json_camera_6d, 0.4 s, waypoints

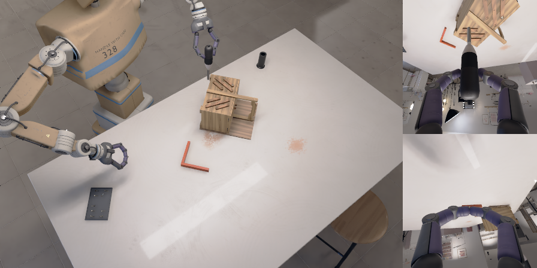R -322 101 1443, 59 20 79, -11 -94 32, 0, tips 0 -7 129, 0 6 130. L 29 -335 1385, 23 90 36, 92 -32 22, 28, tips 0 22 145, 0 -23 146. Base. Camera 2135, 0 -55 -84
{"right": {"position": [-0.322, 0.101, 1.443], "rotation": [-0.802, 0.272, 0.532, -0.109, -0.942, 0.317], "gripper": 0.000, "thumb": [0.000, -0.007, 0.129], "index": [0.000, 0.006, 0.130]}, "left": {"position": [0.029, -0.335, 1.385], "rotation": [-0.315, -0.283, 0.906, 0.920, -0.324, 0.219], "gripper": 0.028, "thumb": [0.000, 0.022, 0.145], "index": [0.000, -0.023, 0.146]}, "base": [0.000, 0.000, 0.000]}

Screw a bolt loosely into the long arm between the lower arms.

{"right": {"position": [-0.251, -0.016, 1.472], "rotation": [-0.460, 0.418, 0.783, -0.277, -0.906, 0.321], "gripper": 0.000, "thumb": [0.000, -0.002, 0.126], "index": [0.000, -0.002, 0.125]}, "left": {"position": [-0.058, -0.320, 1.360], "rotation": [-0.308, -0.290, 0.906, 0.926, -0.311, 0.215], "gripper": 0.014, "thumb": [0.000, -0.006, 0.133], "index": [0.000, 0.018, 0.123]}, "base": [0.000, 0.000, 0.000]}
